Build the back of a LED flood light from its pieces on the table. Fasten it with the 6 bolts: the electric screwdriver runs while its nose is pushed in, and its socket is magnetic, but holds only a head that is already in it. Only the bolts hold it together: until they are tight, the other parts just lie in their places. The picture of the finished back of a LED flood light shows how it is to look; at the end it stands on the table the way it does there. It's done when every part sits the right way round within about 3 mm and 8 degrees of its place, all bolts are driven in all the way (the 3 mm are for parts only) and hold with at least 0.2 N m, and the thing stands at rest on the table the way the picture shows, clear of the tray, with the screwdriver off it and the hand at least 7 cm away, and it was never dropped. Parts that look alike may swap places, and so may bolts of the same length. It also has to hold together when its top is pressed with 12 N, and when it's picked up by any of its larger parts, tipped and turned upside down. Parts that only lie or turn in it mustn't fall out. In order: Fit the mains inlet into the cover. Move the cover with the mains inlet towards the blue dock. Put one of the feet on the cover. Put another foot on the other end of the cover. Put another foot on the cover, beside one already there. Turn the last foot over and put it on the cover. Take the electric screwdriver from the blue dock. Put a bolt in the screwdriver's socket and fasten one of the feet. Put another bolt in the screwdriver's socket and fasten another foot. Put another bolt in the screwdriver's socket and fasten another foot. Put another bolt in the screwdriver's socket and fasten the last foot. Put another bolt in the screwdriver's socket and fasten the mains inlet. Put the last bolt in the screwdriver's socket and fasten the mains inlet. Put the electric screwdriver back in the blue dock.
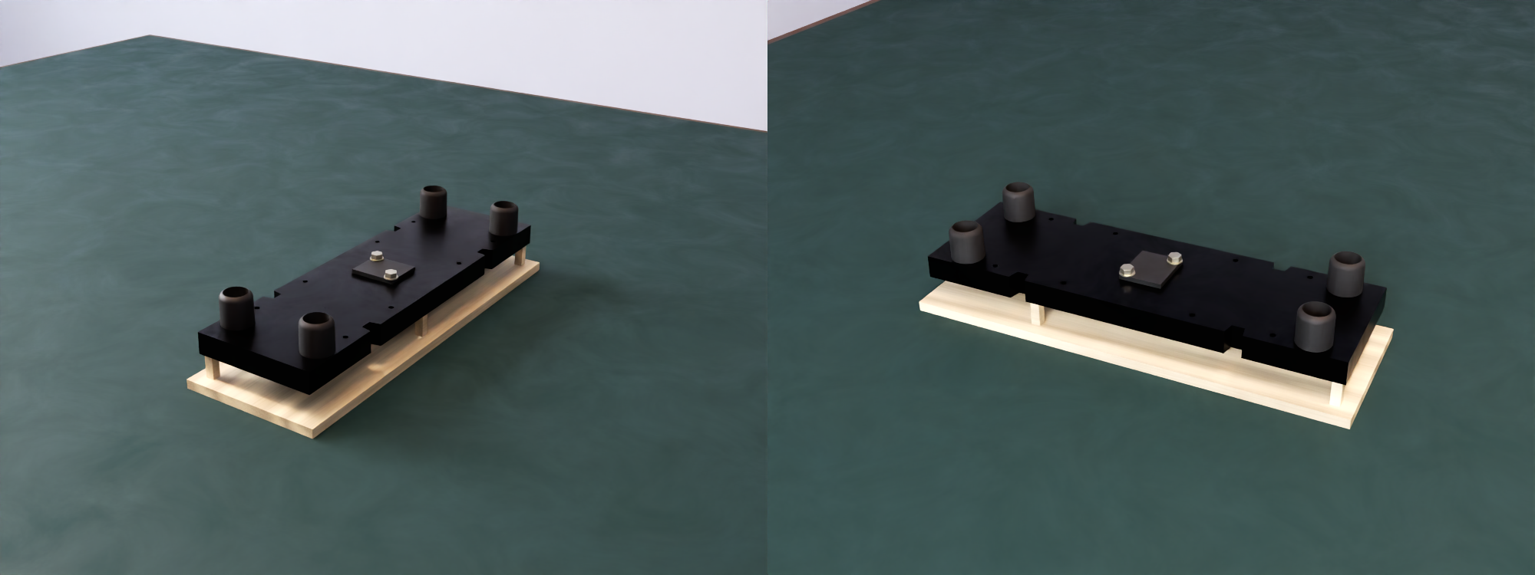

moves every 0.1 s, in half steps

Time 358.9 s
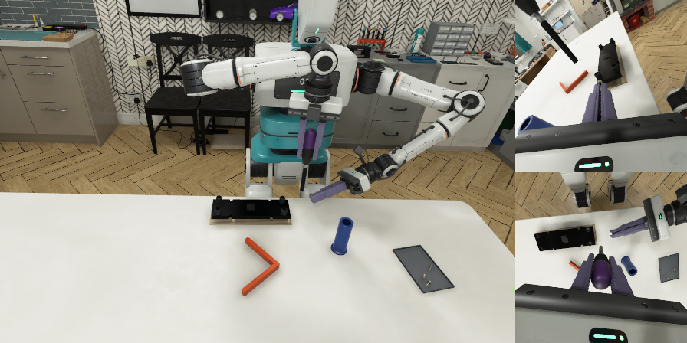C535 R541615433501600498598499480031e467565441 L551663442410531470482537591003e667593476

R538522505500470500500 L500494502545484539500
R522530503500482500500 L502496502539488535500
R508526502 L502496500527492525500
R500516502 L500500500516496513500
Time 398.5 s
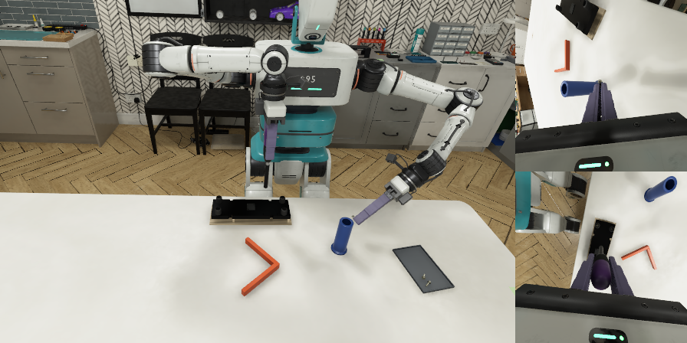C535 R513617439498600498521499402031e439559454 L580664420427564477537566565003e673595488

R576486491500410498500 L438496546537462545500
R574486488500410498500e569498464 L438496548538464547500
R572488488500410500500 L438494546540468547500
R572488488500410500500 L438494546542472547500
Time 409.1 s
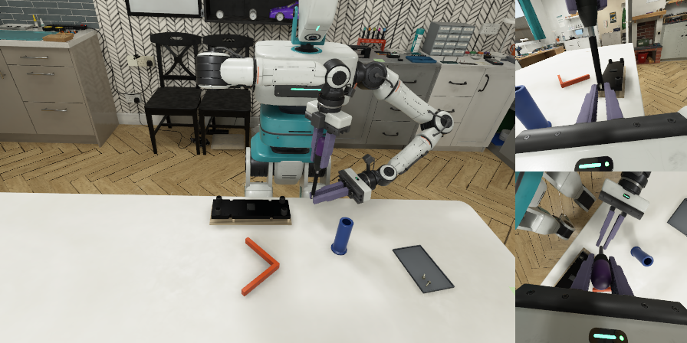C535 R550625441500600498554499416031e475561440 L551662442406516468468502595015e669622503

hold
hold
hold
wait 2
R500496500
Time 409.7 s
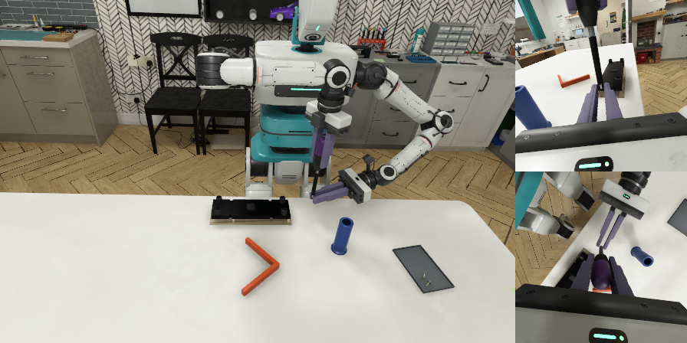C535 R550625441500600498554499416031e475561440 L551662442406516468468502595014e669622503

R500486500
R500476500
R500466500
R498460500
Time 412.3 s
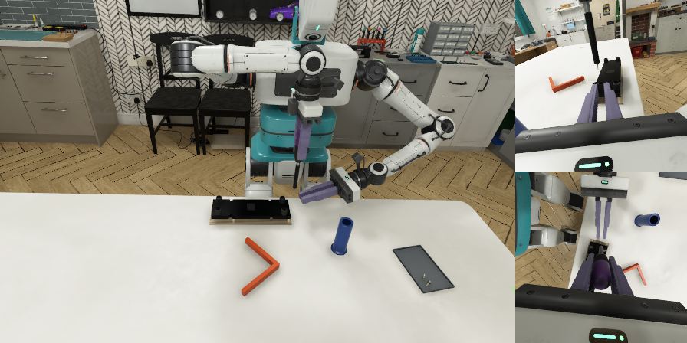C535 R531617439500600498508498400031e456556446 L539661442406524475474503597014e665622491

R414506487502564502500 L414498497503514484500
R416504489502564502500 L414500495505516484500
R412502491500566500500 L410500495505518482500
R408502491498570500500 L416506497503516482500
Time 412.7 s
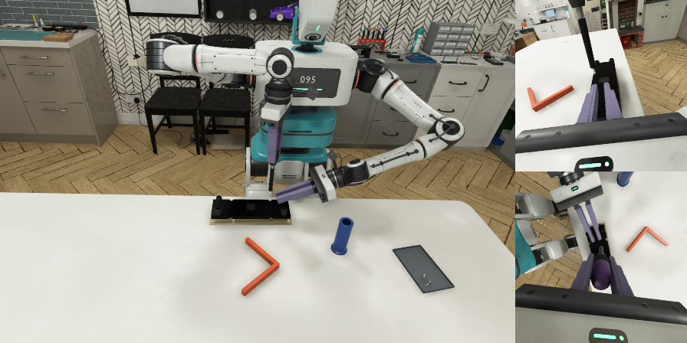C535 R512619437499600499460499409031e440558454 L520661441407535487487503599014e650609461

R404502491500572502500e428506556 L430516498503514484500
R404504491502572502500 L454528500502510490500
R404506489500572502500 L478536501
R404508487500572502500 L494532502
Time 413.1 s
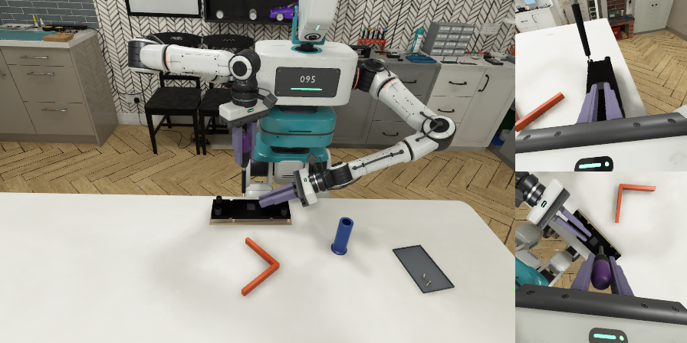C535 R494620436499600500422499438031e424561467 L509665441409542494494502600014e636605451

R406506485500572502500 L500520500e504528510
R420512485500560500500 L502510500
R444528490500542500500
R468536493500524502500
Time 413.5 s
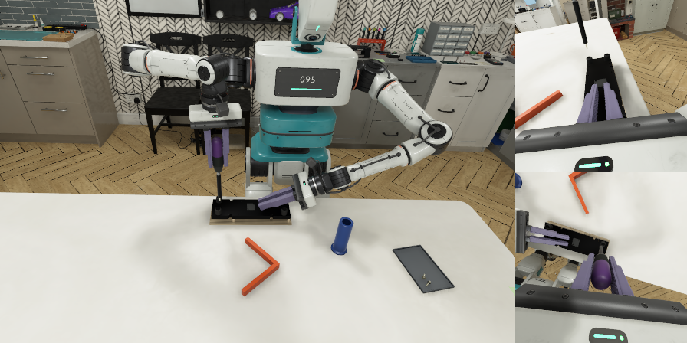C535 R475624433499600501401499485031e415567477 L509668441409541494494502600014e637609453

R490532498
R500520500e498500502
R502508500
hold
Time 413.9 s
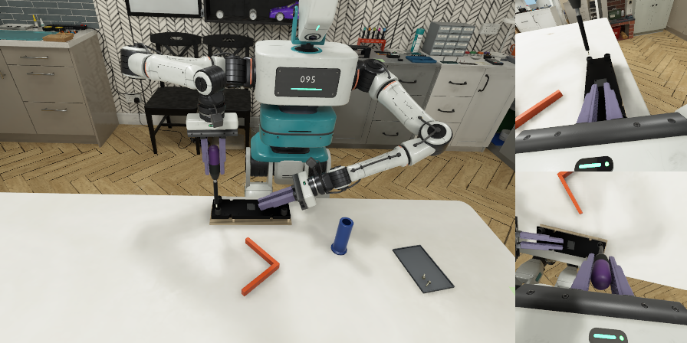C535 R473629433498600501401498488031e415568478 L509668441409541494494502600014e637609453

hold
hold
hold
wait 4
R500506500
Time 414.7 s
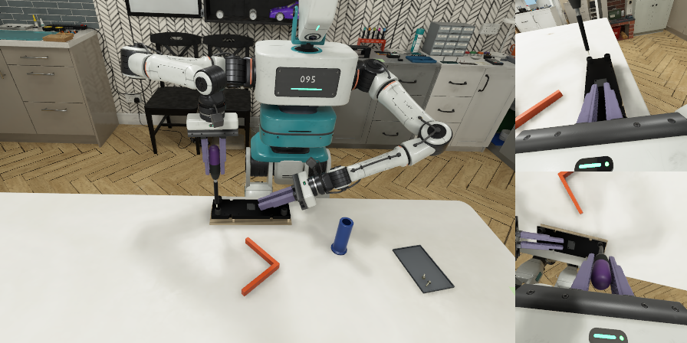C535 R473629433498600501401498488031e415568478 L509668441409541494494502600014e637609453

R502514500
R502518502
R502518500
R500514500
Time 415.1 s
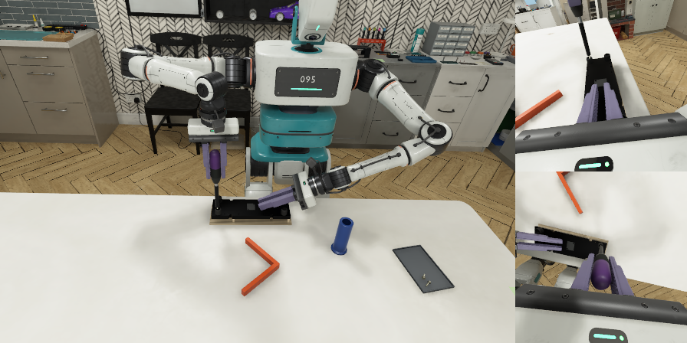C535 R474633433498600501401498488031e415570477 L509668441409541494494502600014e637609453

R502508500
R502504500
R500504498
hold
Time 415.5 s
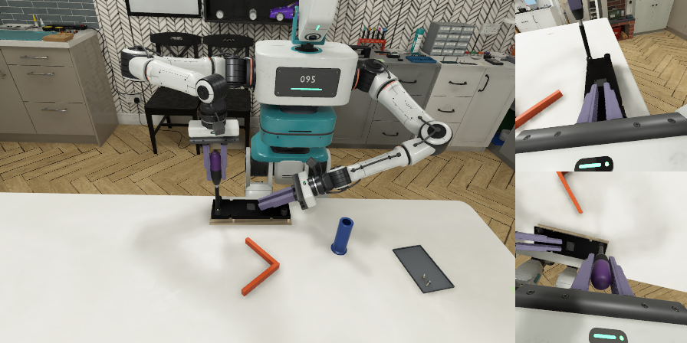C535 R474634433498600501401498488031e415570477 L509668441409541494494502600014e637609453

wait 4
R500502500
R500498498
R500494498
hold
R502498500
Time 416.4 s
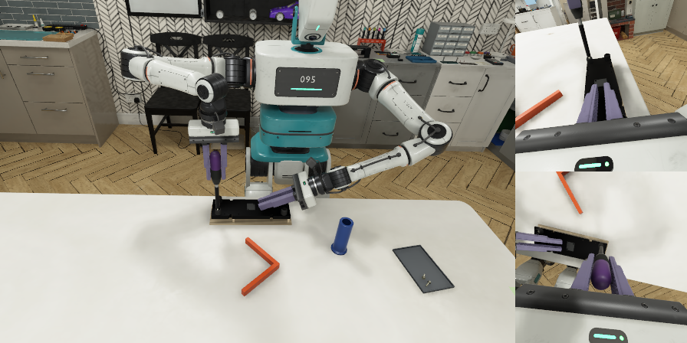C535 R474633433498600501401498488031e415570477 L509668441409541494494502600014e637609453

R502504500
R500506500
hold
hold
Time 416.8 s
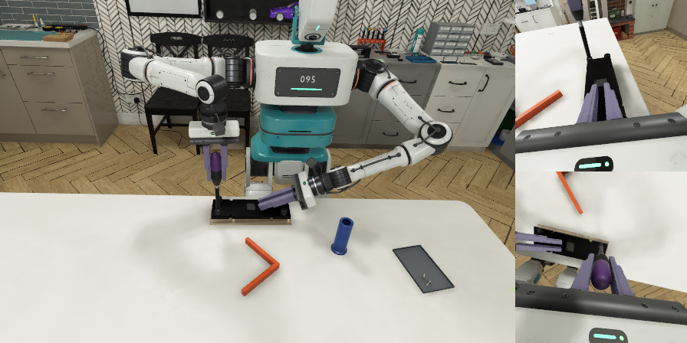C535 R474634433498600501401498488031e415570477 L509668441409541494494502600014e637609453

R500500498
hold
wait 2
R498500500
R498502500
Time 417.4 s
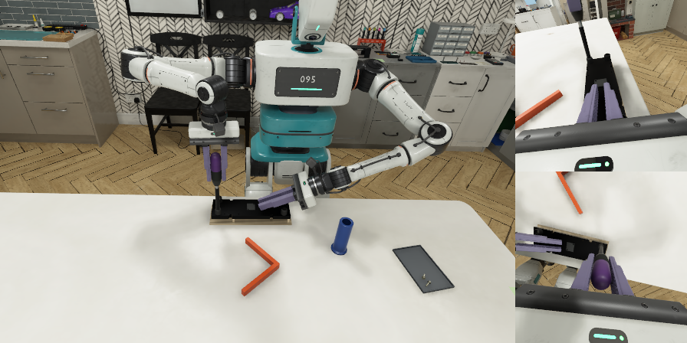C535 R474634432498600501401498488031e415570477 L509668441409541494494502600014e637609453

R500504500
R500506500
R500506500
R500504500
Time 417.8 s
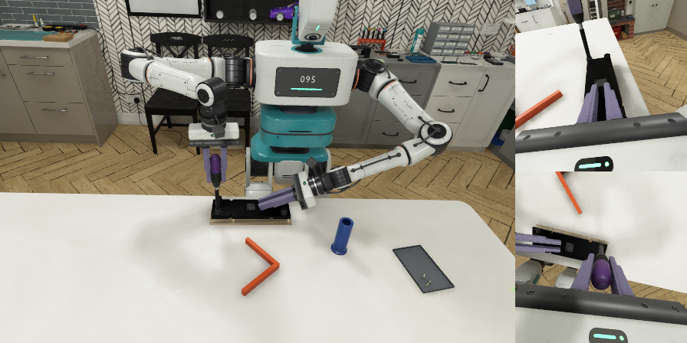C535 R474636432498600501401498488031e415571477 L509668441409541494494502600014e637609453

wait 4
R500500500
R500504500
R500508500
R500510500
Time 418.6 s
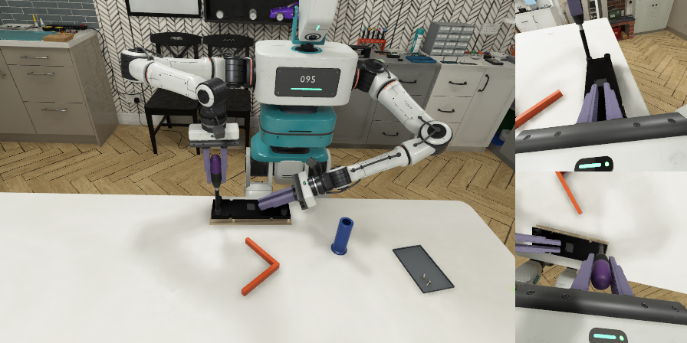C535 R474636432498600500401498488031e415571477 L509668441409541494494502600014e637609453

hold
hold
R500508500
hold
